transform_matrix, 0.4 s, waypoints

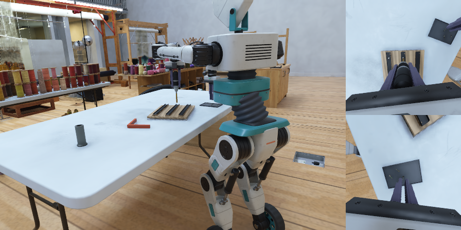R 519 -171 52, 0 0 -100, 99 12 0, 10. L 565 106 174, 0 0 -100, -57 -82 0, 37. Base. Camera -877 878 409, 86 -44 -26, -47 -88 -5
right matrix: -0.121 0.993 0.000 0.519 0.993 0.121 -0.004 -0.171 -0.004 0.000 -1.000 0.052; gripper: 0.010
left matrix: 0.819 -0.574 -0.004 0.565 -0.574 -0.819 -0.001 0.106 -0.003 0.003 -1.000 0.174; gripper: 0.037
base: 0.000 0.000 0.000

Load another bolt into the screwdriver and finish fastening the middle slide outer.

right matrix: -0.249 0.969 -0.008 0.520 0.969 0.249 -0.001 -0.177 0.001 -0.008 -1.000 0.063; gripper: 0.011
left matrix: 0.819 -0.574 -0.003 0.565 -0.574 -0.819 -0.001 0.106 -0.002 0.003 -1.000 0.176; gripper: 0.010
